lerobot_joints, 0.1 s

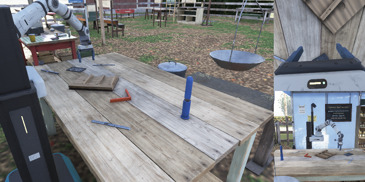R joints 57 61 68 -4 55 119, 411 -559 126, -10 3 -99, -12 99 5, 110. Torso joints 585. Base. Camera -1060 9 578, 73 -53 -44, -59 -81 0
{"j1.pos": 56.8, "j2.pos": 61.3, "j3.pos": 68.2, "j4.pos": -4.1, "j5.pos": 55.0, "j6.pos": 118.8, "grip.pos": 100, "t1.pos": 585.0, "forward.pos": 0.0, "left.pos": 0.0, "turn_left.pos": 0.0}

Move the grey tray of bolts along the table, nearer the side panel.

{"j1.pos": 53.2, "j2.pos": 64.1, "j3.pos": 63.9, "j4.pos": -2.7, "j5.pos": 55.2, "j6.pos": 113.6, "grip.pos": 100, "t1.pos": 585.0, "forward.pos": 0.0, "left.pos": 0.0, "turn_left.pos": 0.0}
